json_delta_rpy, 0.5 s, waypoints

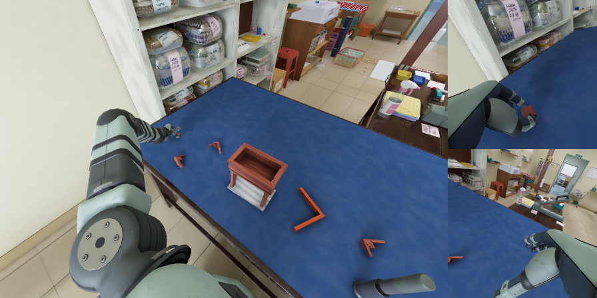R 522 -504 1084, 0 50 -87, 100 0 0, 81, tips 13 -10 103, 18 89 104, 3 89 105, -11 90 102. L 490 676 792, 52 -11 -85, -37 -92 -11, 6, tips 12 -26 104, 13 -53 105, 5 -37 55, -9 -35 49. Base. Head 39 48. Camera 115 50 1442, 52 42 -74, 63 -77 0

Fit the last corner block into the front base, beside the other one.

{"right": {"position": {"x": 0.2, "y": -0.9, "z": -0.4}, "rotation": {"roll": -0.2, "pitch": -0.3, "yaw": -0.1}}, "left": {"position": {"x": -0.5, "y": 0.7, "z": -5.2}, "rotation": {"roll": -8.2, "pitch": -7.9, "yaw": 5.9}, "grip": 0.00, "thumb": {"thumb_x": 0.2, "thumb_y": -1.9, "thumb_z": -1.0}, "index": {"index_x": -0.1, "index_y": 2.4, "index_z": -1.0}, "middle": {"middle_x": 0.0, "middle_y": 0.0, "middle_z": 1.8}, "ring": {"ring_x": 0.0, "ring_y": 0.8, "ring_z": 2.8}}, "base": {"forward": 0.0, "left": -0.3, "turn_left": 0.0}}
